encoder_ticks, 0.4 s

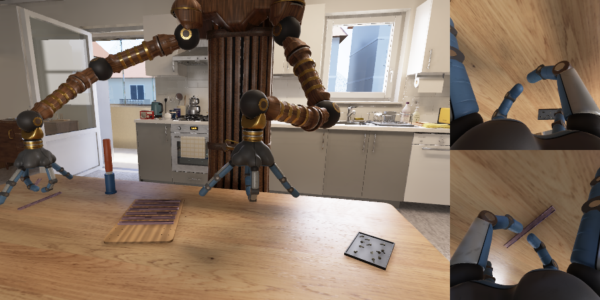R joints 74 71 -117 63 84 -58 -92, 579 -694 34, 0 0 -100, 3 100 0, 19, tips 0 -20 163, 146 0 157, 0 19 163, -146 0 158. L joints 47 36 -81 97 36 -100 55, 628 158 110, 0 0 -100, -97 -26 0, 19, tips 0 19 163, 146 0 157, 0 -19 163, -140 0 163. Torso joints 492. Base. Camera 1362 240 408, -96 -21 -20, -22 98 1
2885,2853,713,2767,2999,1393,1001,19,0,-20,163,146,0,157,0,19,163,-146,0,158,2580,2453,1127,3149,2455,905,2673,19,0,19,163,146,0,157,0,-19,163,-140,0,163,492,0,0,2048

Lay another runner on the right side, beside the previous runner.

2849,2822,715,2723,2990,1410,1004,19,0,-20,163,146,0,158,1,19,163,-145,0,157,2580,2453,1127,3152,2455,904,2674,19,0,18,163,146,0,157,0,-19,163,-146,0,157,491,0,0,2048
